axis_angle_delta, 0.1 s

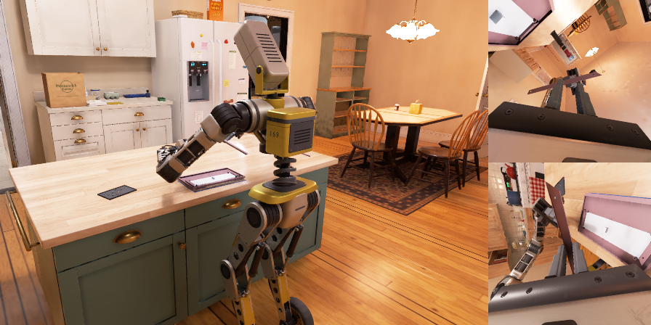R 441 -76 217, -1 86 -52, 31 -49 -81, 14. L 473 47 181, -1 -100 0, 64 0 77, 24. Base. Camera -897 962 620, 72 -63 -30, -66 -76 2

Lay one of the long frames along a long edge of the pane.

right position: 0.1 1.8 -0.5; rotation: 0.47 0.79 -0.39 19.4; gripper: 0.0
left position: 0.0 0.0 0.0; rotation: 0.98 0.11 0.14 0.1
base: 0.0 0.0 0.0
